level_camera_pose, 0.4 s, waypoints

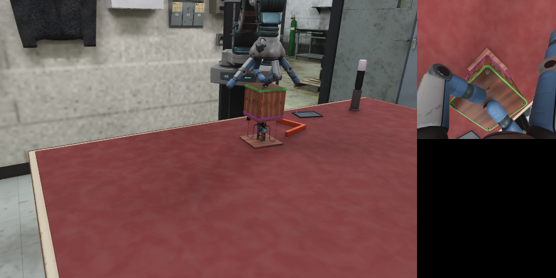R 186 210 1037, 0 100 0, -36 0 93, 8, tips 0 -14 127, 124 0 138, 0 14 127, -124 0 138. Base. Camera 1169, 1 36 93, 100 -2 0
R547553509500600500464500593008t500500500i500500500m500500500r500500500 B500500500

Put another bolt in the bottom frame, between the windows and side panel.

R545556508500600500471500596008
